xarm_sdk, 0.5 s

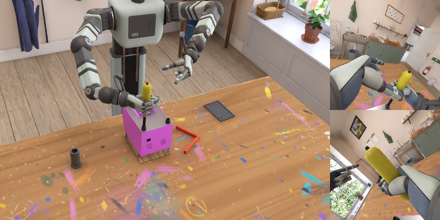R 698 -131 342, 2 100 5, 100 -2 -4, 0, tips 12 47 97, 17 38 103, 4 33 100, -10 35 101. L 678 -74 430, 10 -94 -34, -99 -11 1, 61, tips 12 11 103, 13 -89 104, 5 -37 62, -8 -34 55. Base. Camera 1753 -579 1218, -71 32 -63, 37 93 7
right.set_servo_cartesian([697.6, -131.5, 341.8, -40.0, -86.1, -50.9])
right.set_gripper_position(0)
right.move_thumb(11.5, 46.6, 96.9)
right.move_index(17.5, 37.8, 103.1)
right.move_middle(4.1, 32.7, 100.4)
right.move_ring(-10.5, 35.0, 100.8)
left.set_servo_cartesian([678.5, -74.2, 429.7, 178.9, -70.3, -82.9])
left.set_gripper_position(646)
left.move_thumb(12.3, 10.8, 103.1)
left.move_index(12.5, -89.4, 103.6)
left.move_middle(5.3, -36.7, 62.2)
left.move_ring(-8.3, -34.1, 55.1)
base.move(0.0, 0.0, 0.0)

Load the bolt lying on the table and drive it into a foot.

right.set_servo_cartesian([697.1, -131.6, 345.3, -36.4, -86.2, -54.6])
right.set_gripper_position(4)
right.move_thumb(16.5, 63.5, 86.1)
right.move_index(15.4, 21.5, 93.7)
right.move_middle(4.6, 31.6, 99.6)
right.move_ring(-9.2, 33.3, 99.4)
left.set_servo_cartesian([677.6, -74.2, 430.4, 179.0, -70.3, -83.0])
left.set_gripper_position(643)
left.move_thumb(12.3, 10.8, 103.2)
left.move_index(12.9, -89.2, 103.6)
left.move_middle(5.3, -36.7, 61.6)
left.move_ring(-8.3, -34.3, 54.9)
base.move(0.0, 0.1, 0.0)
